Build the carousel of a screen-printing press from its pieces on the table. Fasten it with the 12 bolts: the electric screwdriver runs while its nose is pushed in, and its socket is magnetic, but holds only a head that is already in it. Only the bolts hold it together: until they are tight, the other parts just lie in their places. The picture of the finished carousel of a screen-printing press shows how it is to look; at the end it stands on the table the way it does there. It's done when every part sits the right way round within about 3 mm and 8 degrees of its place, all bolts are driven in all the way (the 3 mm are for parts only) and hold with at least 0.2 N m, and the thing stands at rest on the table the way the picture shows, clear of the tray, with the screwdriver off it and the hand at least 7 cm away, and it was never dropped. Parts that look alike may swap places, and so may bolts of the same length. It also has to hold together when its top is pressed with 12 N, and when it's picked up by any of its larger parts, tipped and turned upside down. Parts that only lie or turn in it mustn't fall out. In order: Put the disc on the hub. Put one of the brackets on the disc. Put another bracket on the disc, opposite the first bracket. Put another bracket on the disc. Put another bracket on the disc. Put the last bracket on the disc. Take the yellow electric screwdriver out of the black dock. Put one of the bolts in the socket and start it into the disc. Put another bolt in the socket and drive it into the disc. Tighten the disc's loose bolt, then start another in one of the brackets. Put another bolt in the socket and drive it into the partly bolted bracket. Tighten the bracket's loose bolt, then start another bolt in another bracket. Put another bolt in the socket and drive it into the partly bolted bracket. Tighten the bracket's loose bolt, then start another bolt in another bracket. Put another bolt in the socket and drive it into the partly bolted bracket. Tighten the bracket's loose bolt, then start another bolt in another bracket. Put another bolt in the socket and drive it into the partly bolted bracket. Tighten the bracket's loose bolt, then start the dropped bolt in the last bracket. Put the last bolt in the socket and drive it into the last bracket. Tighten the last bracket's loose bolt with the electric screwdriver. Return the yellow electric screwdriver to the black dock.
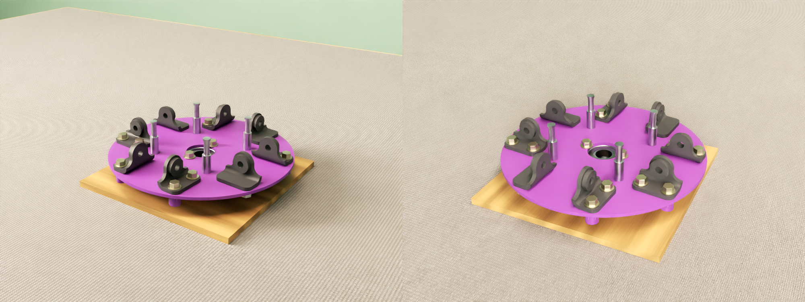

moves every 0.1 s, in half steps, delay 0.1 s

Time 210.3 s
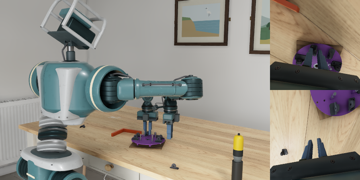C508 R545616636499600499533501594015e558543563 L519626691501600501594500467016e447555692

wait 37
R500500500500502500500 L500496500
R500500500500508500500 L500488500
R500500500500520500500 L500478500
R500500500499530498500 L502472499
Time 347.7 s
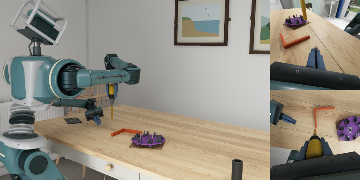C508 R463577716499600500594501467035e495537648 L454622729541530414409511460004e365587742

R434490559 L541488453461486515500
R457500537 L519480474477492509500
R482510516 L505476490e491496507
R495508504
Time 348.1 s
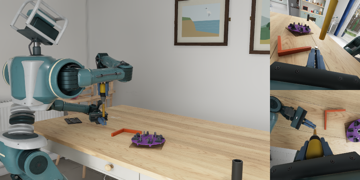C508 R455577723499600500594501467035e488536657 L458618724544520413411499455004e367589739

L500494500
R500498500
hold
hold
hold
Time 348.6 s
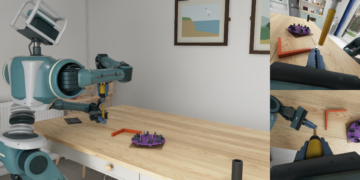C508 R455578724499600501594501467035e488537657 L458617724544520413411500455004e367589740

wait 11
L498496501
L494492500
L491492498
L493492498
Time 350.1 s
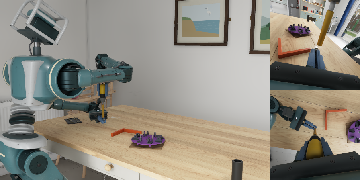C508 R455578724499600501594501467035e488537657 L456616724544520413411500455004e365589740

L497492497
L497492497
L497494497
hold
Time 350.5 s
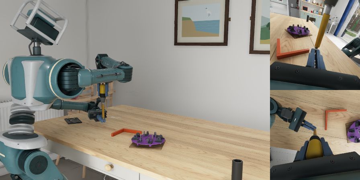C508 R455578724499600501594501467035e488537657 L456615723544520412411500455004e364589741

L499498498
hold
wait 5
L500494500
L500488500
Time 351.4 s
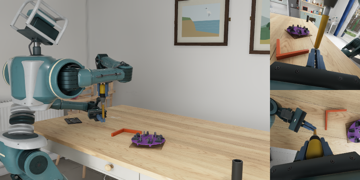C508 R455578724499600501595501467035e488537657 L456614723544521413411500455004e363589741

L500484500
L500482500
hold
L502490499
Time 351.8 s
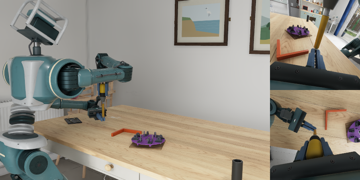C508 R455577724499600501595501467035e488536657 L456612723544521413411500455004e362588742

hold
hold
Le504510491
hold
